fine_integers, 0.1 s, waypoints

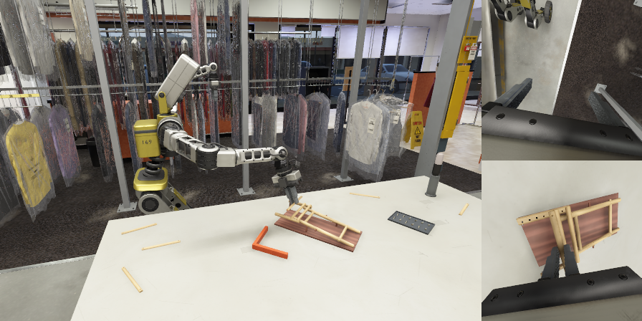R 519 -533 97, 24 -28 -93, 60 -71 37, 11. L 361 439 416, 0 0 -100, -1 100 0, 110. Base. Camera 69 -1430 630, 23 91 -34, 97 -25 -2
51897,-53349,9723,26060,9571,1878,1092,36071,43894,41601,127,-31390,-41,11000,0,0,0

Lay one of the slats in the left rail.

52116,-53583,9800,25749,9498,1907,989,36079,43919,41592,285,-31392,-43,11000,42,-1,-1
